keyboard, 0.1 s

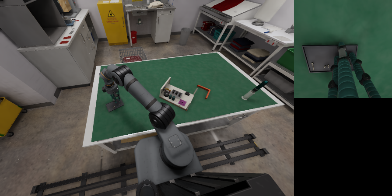R -285 749 537, 0 100 -1, 25 1 97, 34. Base. Camera 771, 0 80 60, 100 0 0

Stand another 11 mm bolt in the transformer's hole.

> r1
